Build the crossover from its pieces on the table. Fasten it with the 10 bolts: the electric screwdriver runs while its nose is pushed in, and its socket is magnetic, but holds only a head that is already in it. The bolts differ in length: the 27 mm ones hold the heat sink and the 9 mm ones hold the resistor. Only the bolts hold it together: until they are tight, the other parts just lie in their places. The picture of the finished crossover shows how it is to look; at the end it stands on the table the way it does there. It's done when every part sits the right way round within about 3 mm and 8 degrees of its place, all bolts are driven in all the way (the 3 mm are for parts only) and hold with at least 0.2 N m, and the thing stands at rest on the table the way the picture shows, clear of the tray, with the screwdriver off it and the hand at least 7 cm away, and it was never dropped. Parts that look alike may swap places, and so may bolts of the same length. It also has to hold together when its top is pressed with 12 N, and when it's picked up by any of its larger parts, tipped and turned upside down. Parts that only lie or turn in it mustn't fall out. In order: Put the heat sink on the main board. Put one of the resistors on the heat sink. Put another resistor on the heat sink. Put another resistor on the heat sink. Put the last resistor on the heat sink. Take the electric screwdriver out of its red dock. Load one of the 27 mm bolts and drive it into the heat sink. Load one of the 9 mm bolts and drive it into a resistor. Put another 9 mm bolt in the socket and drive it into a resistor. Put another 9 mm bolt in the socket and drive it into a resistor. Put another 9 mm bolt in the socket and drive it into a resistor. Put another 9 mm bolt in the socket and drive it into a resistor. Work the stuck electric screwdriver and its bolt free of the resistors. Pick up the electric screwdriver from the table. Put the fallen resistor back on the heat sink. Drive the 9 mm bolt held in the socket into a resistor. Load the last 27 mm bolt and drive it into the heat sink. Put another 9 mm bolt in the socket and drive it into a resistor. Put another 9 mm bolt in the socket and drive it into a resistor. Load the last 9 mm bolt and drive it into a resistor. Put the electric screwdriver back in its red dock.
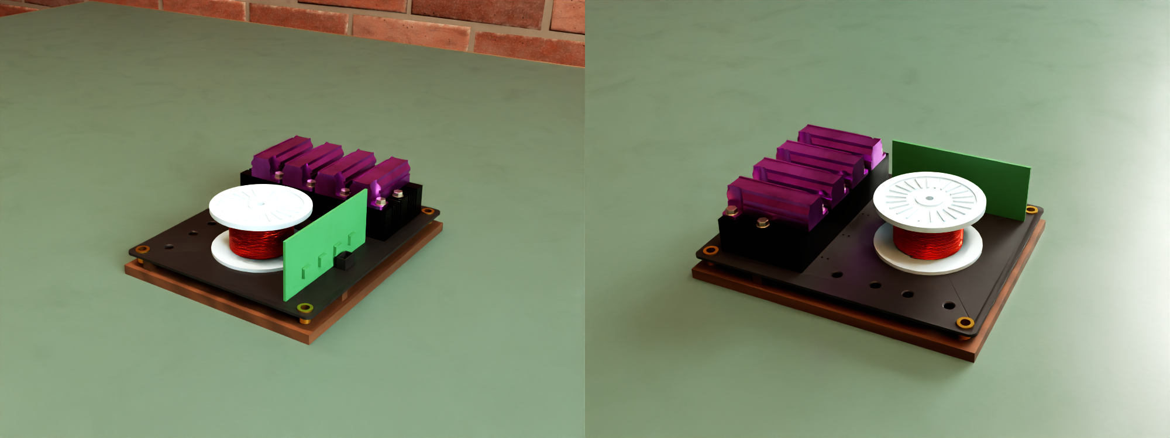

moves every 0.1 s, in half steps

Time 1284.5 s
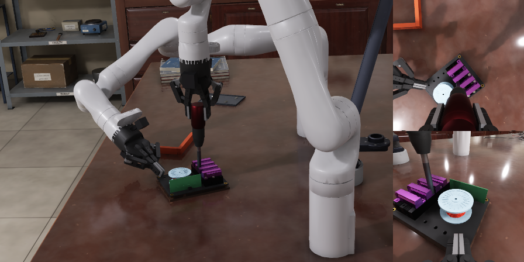C522 R463684649563551441433498426000e473614736 L491642641499600510594504466037e526522576

R500546510 L519494495497502507500
R500548510 L521494495499502506500
R498550512 L523494494499502506500
L523494494
hold
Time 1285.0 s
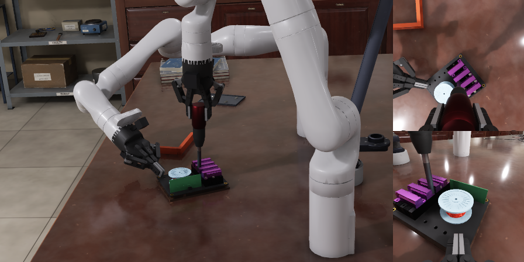C522 R463684649563550441433498426000e473615736 L492642641496599510594507467037e528521575

hold
hold
hold
hold
hold
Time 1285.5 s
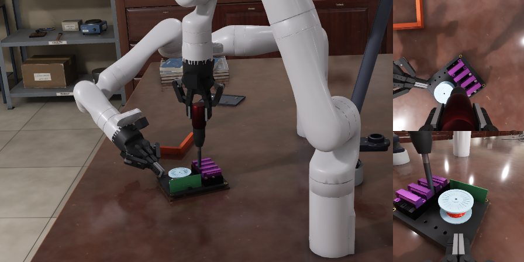C522 R463684649563550441433498426000e473615736 L492642641496599510594507467037e529521575

hold
hold
hold
hold
hold
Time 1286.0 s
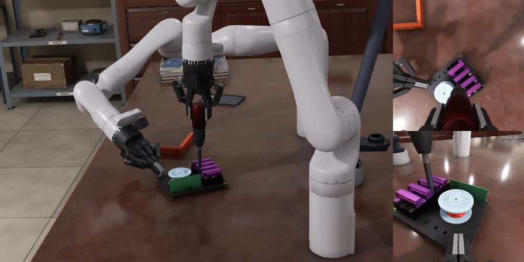C522 R463684649563550441433498426000e473615736 L492642641496599510594507467037e529521575

hold
hold
hold
hold
hold
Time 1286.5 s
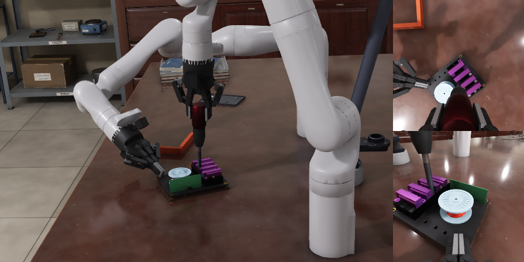C522 R463684649563550441433498426000e473615736 L492642641496599510594507467037e529521575

hold
hold
hold
hold
hold
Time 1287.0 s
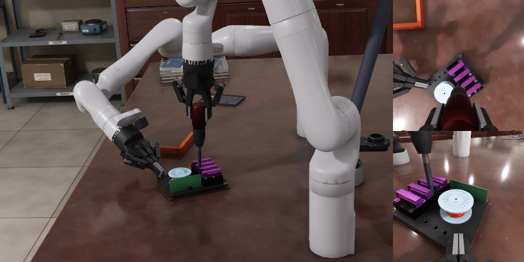C522 R463684649563550441433498426000e473615736 L492642641496599510594507467037e529521575

hold
hold
hold
hold
hold
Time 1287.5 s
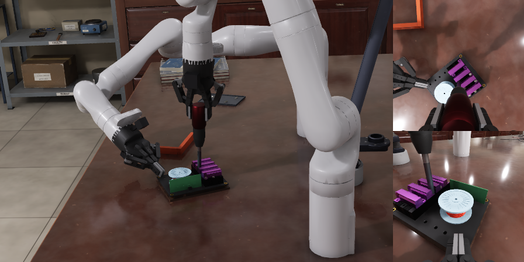C522 R463684649563550441433498426000e473615736 L492642641496599510594507467037e529521575

hold
hold
hold
hold
hold
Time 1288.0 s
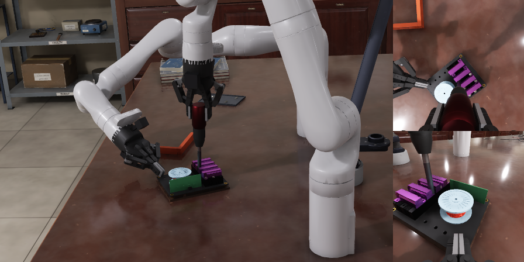C522 R463684649563550441433498426000e473615736 L492642641496599510594507467037e529521575

hold
hold
hold
hold
hold
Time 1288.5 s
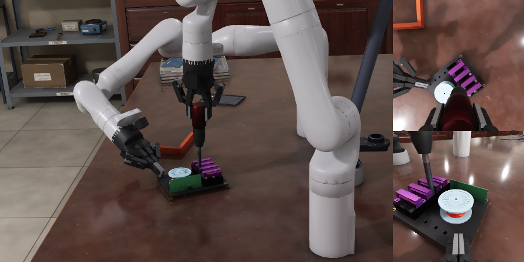C522 R463684649563550441433498426000e473615736 L492642641496599510594507467037e529521575

hold
hold
L524494496498502502500
hold
R496552513 L526494496499502504500
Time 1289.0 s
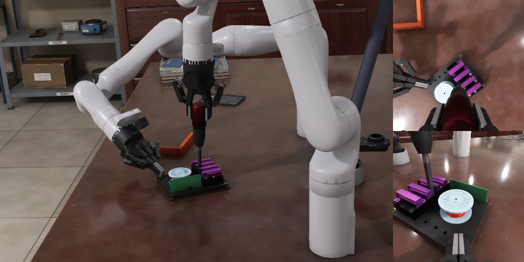C522 R463684649564550441433498426000e473615736 L492642641495599510594508467037e529521575

L528496496
R494554513 L530496495
L530496495499502506500
hold
hold
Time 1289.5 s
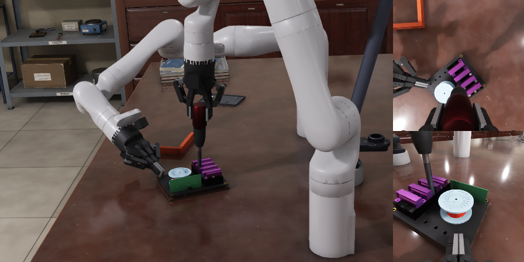C522 R463684649564549441433498426000e473615736 L492642641495599510594508467037e530521575

hold
hold
hold
hold
hold
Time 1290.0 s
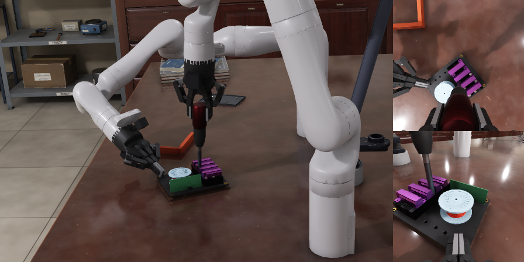C522 R463684649564549441433498426000e473615736 L492642641495599510594509467037e530521575

hold
hold
hold
hold
hold
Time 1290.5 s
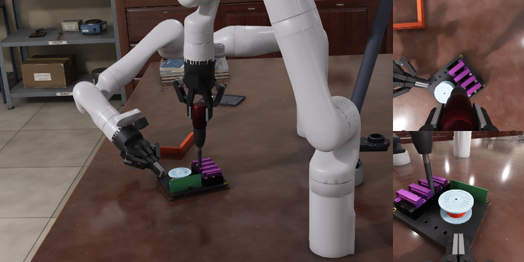C522 R463684649564549441433498426000e473615735 L492642641495599510594508467037e530521575

hold
hold
hold
hold
hold
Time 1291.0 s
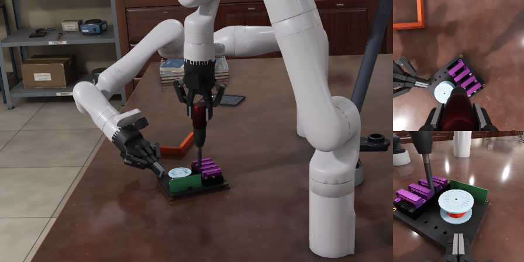C522 R463684649564549441433498426000e473615735 L492642640495599510594509467037e530521575

L528496496
hold
hold
hold
hold
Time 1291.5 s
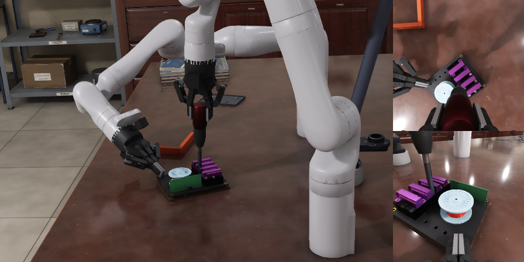C522 R463684648564549441433498425000e473615735 L492642641494599510594509467037e530521575

hold
hold
hold
hold
hold
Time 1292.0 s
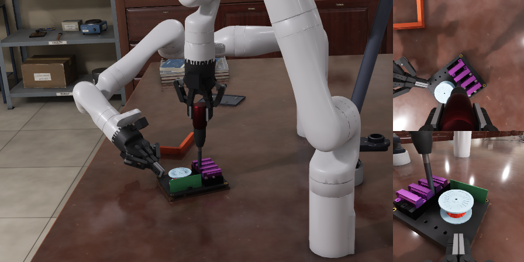C522 R463684648564549441433498425000e473615735 L492642641494599510594509467037e530521575

hold
hold
hold
hold
hold
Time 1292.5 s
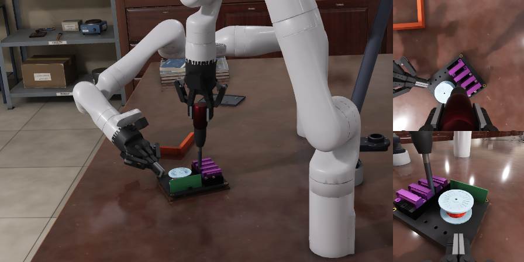C522 R463684648564549441433498425000e473615735 L493642640493599511594510467037e531521574

hold
R492554515
R492556515 L526498496
R490556516 L528498496
L530498495
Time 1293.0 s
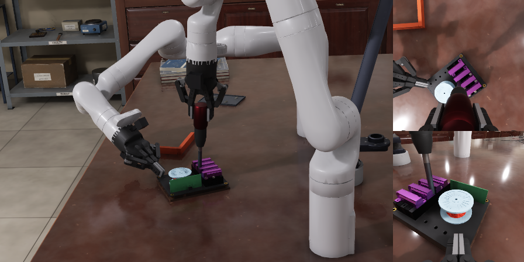C522 R463684648564549441433498425000e473616735 L493642640493599511594510467037e531520574

R489556518
R489558518 L529498494
hold
hold
L522500497
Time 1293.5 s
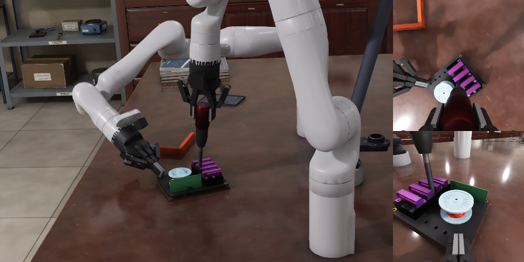C522 R463684649565549441434498425000e472616735 L494642640491599511594512467037e533520573

hold
hold
hold
hold
hold
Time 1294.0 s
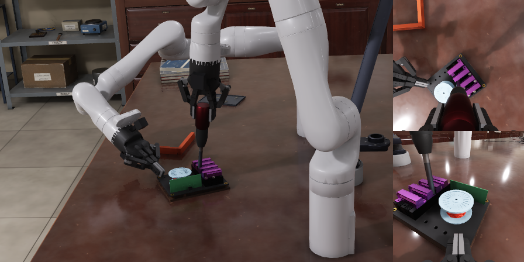C522 R463684649565549441434498425000e472616735 L494642640491599512594512467037e533520573

hold
hold
hold
hold
hold
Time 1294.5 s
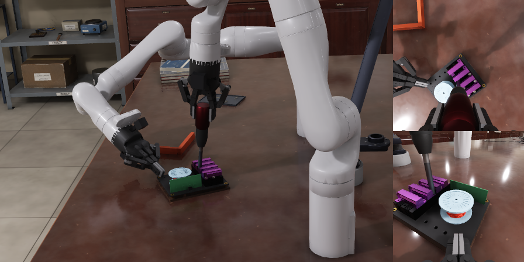C522 R463684649565549441434498425000e472616735 L494642640491599511594512467037e533520574

hold
hold
hold
hold
hold
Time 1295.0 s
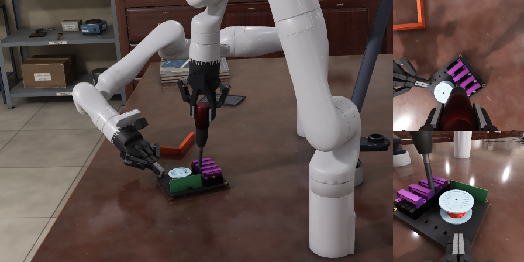C522 R463684648565549441434498425000e472616735 L494642640491599511594512467037e533520574

hold
hold
hold
hold
hold
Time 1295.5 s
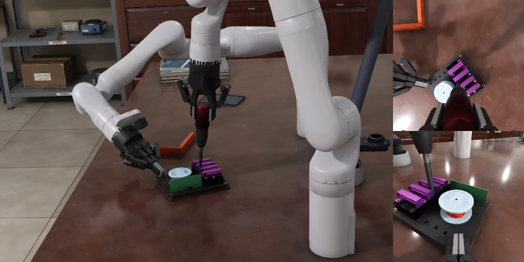C522 R463684648565549441434498425000e472616735 L494642640491599511594512467037e533520573

hold
hold
hold
hold
hold
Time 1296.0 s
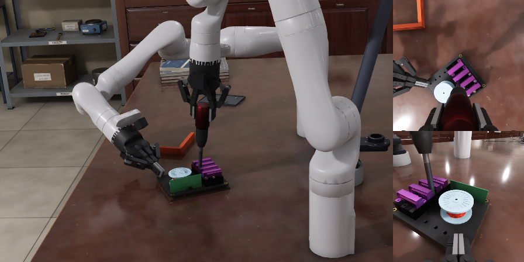C522 R463684648565549441434498425000e472616735 L494642640491599511594512467037e533520574

hold
hold
hold
hold
hold
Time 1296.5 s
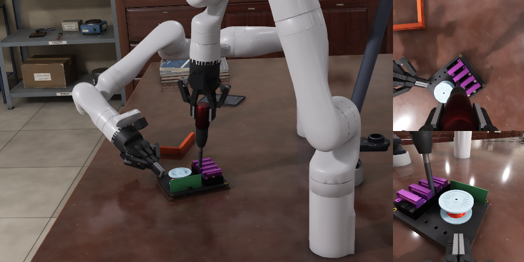C522 R463684648565549441434498425000e472616735 L494642640491599511594512467037e533520574

hold
hold
hold
hold
hold
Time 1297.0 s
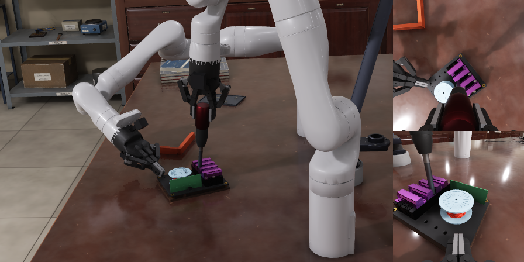C522 R463684648565549441434498425000e472616735 L494642640491599511594512467037e533520574

hold
hold
hold
hold
hold
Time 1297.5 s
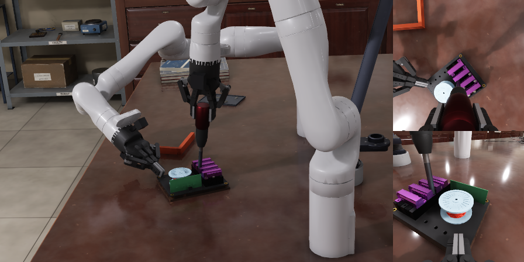C522 R463684648565549441434498425000e472616735 L494642640491599511594512467037e533520574

hold
hold
hold
hold
hold
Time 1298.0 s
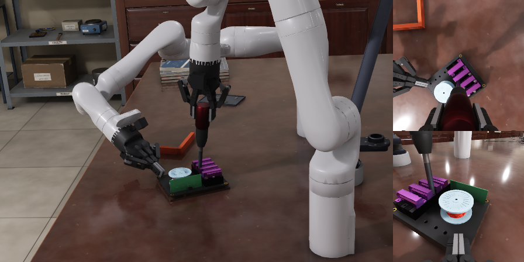C522 R463684648565549441434498425000e472616735 L494642640491599511594512467037e533520574

hold
hold
hold
hold
hold
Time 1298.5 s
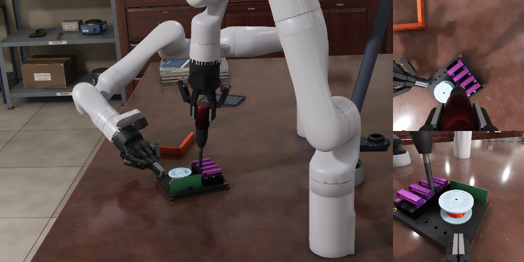C522 R463684648565549441434498425000e472616735 L494642640491599511594512467037e533520573

hold
hold
hold
hold
hold
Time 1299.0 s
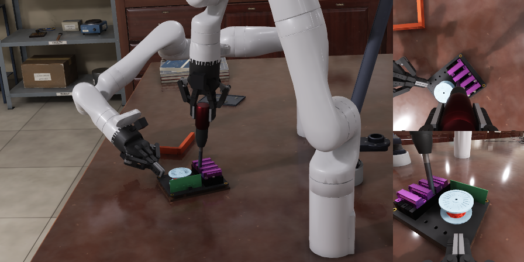C522 R463684648565549441434498425000e472616735 L494642640491599511594512467037e533520574

hold
hold
hold
L518500497
R491554518 L512500498
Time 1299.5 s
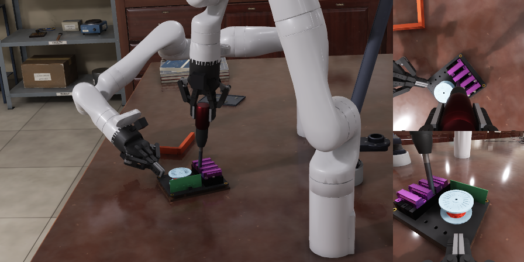C522 R463684648565549441434498425000e472616735 L494642640491599511594512467037e533520574

R493552519 L508500499495502495500
R495550519 L504500499495502495500
R497550519 L502500500495502495500
R499548518 L498502500495500495500
L500502500
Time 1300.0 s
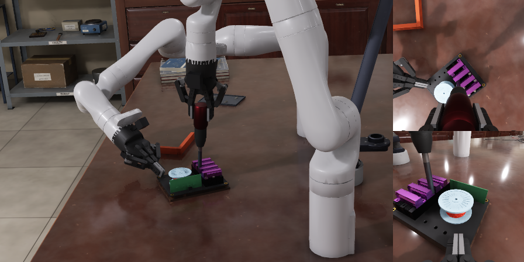C522 R463684648563550441433497426000e473615736 L493642640495599510594509466037e530521575

hold
hold
hold
hold
hold
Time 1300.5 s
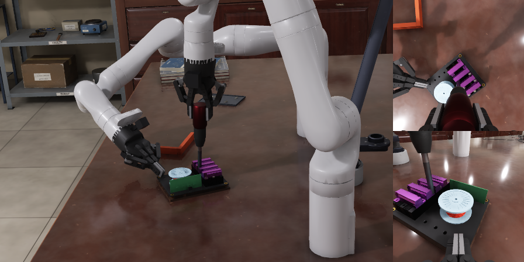C522 R463684648563550441433497426000e473615736 L492642641495599509594508466037e529521575

hold
hold
hold
hold
hold
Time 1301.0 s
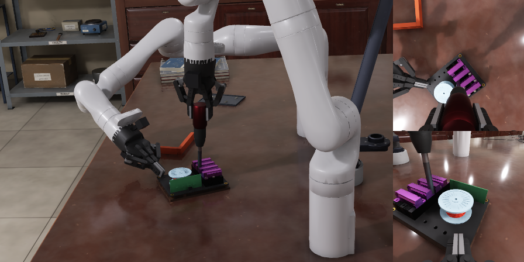C522 R463684648563550441433497426000e473615737 L492642641495599509594508466037e529521576

hold
hold
hold
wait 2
R499544518 L503502495
R501540518 L500502498500500498500
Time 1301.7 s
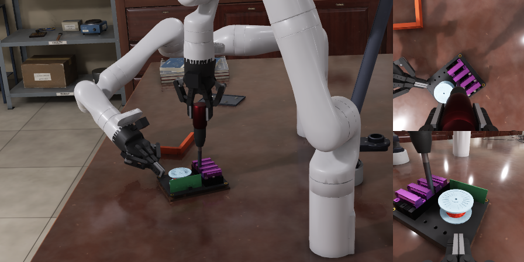C522 R463684648563550441433497426000e473615737 L492642641495599509594508466037e529521576

R500538516 L498500498
R500534516 L498500498498500498500
R502532514 L498500500498500498500
R502528514 L496498499
L498498498
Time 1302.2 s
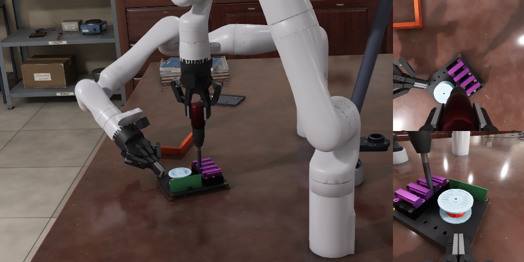C522 R463684648562551441432498426000e473613737 L491642641498600509594504466037e527522576

R504528514 L498498498498500500500
hold
hold
L500498498
hold
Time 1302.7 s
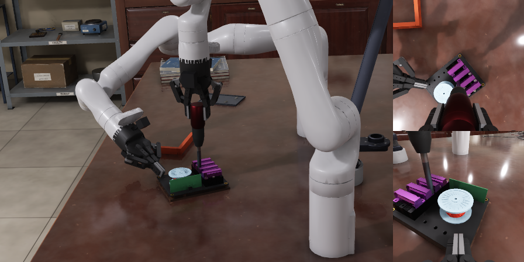C522 R463684648562552441432498427000e473613737 L491642641499600508594504466037e526522576

hold
hold
hold
hold
hold
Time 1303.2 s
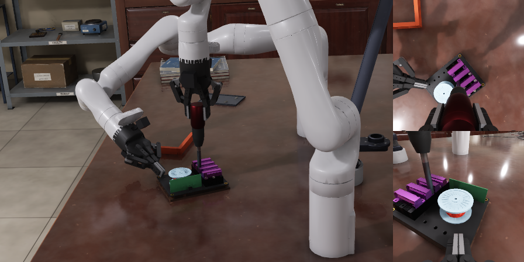C522 R463684648562552441432498427000e473613737 L491642641499600508594504466037e526522577

hold
hold
hold
hold
hold
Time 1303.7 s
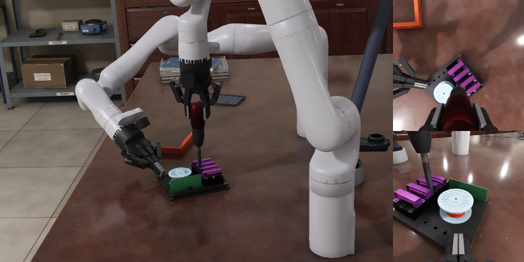C522 R463684648562552441432498427000e473613737 L491642641499600508594504466037e526522576

hold
hold
hold
hold
hold
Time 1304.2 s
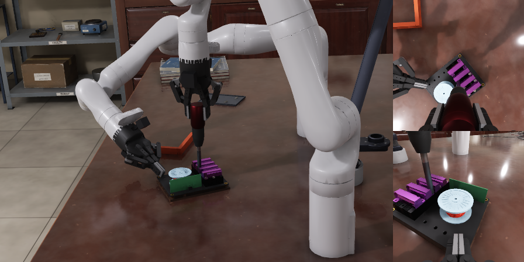C522 R463684648562552441432498427000e473613737 L491642641499600508594504466037e526522576

hold
hold
hold
hold
hold
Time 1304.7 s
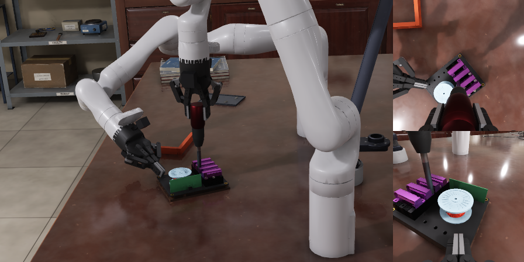C522 R463684648562552441432498427000e473613737 L491642641499600508594504466037e526522576

hold
hold
hold
hold
hold
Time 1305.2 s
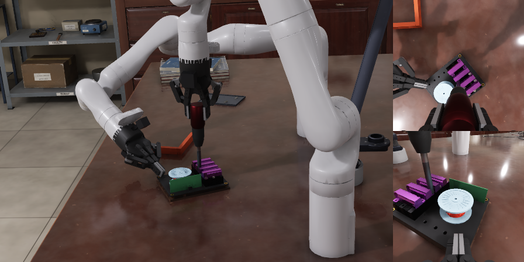C522 R463684648562552441432498427000e473613737 L491642641499600508594504466037e526522576

hold
hold
hold
hold
hold
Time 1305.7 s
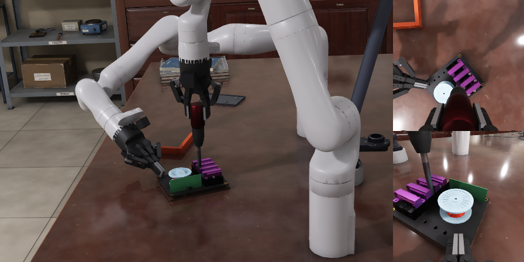C522 R463684649562552441432498427000e473613737 L491642641499600508594504466037e526522576

hold
hold
L496498501496500501500
L494498503494500499500
L492498503493500497500
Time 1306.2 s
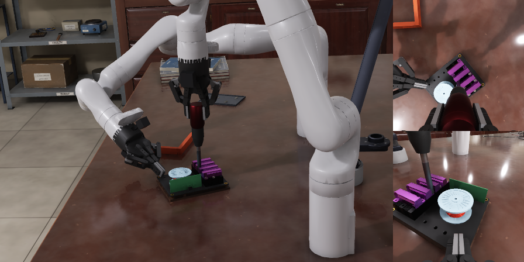C522 R463684649562552441432498427000e473613737 L490642641500600507594503466037e525523578

L494498501494500499500
hold
L498498498496498501500
hold
hold
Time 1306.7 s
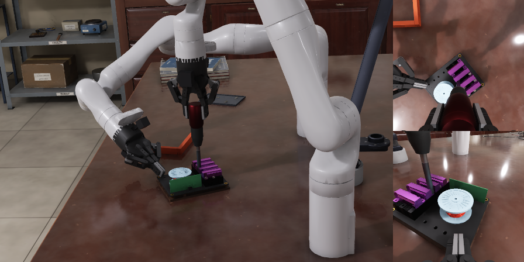C522 R463684649562552441432498427000e473613737 L490642642502600506594500466037e524524579

hold
hold
hold
hold
hold
